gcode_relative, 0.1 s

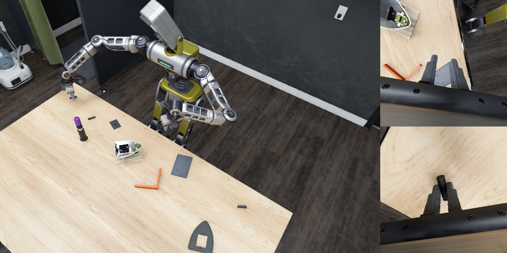R 417 -575 796, 1 1 -100, 53 85 1, 14. L 365 218 997, -4 -26 -96, -89 45 -8, 25. Base. Camera 1165 852 2222, -55 -34 -76, -58 82 5

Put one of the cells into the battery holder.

T1 G91 G1 X0.8 Y14.9 Z6.3 A1.1 B-0.4 C0.9 S10.9
T2 G91 G1 X5.5 Y-25.1 Z-3.3 A-4.4 B1.6 C2.5 S34.0
